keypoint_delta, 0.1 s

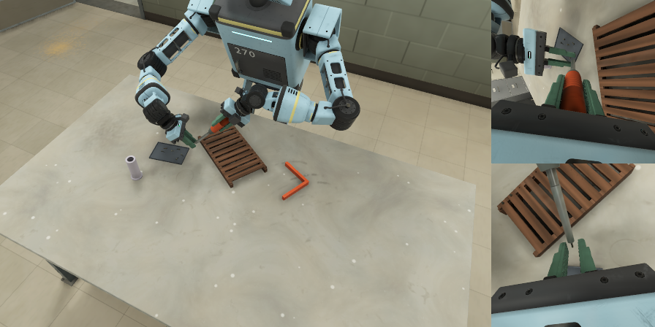R -217 1034 987, 57 82 -1, -2 0 -100, 18. L -106 935 984, -71 71 2, 71 71 -2, 29. Base. Camera 1118, 0 76 65, 100 0 0

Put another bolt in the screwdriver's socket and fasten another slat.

R500500500 L501499500479480500520521500
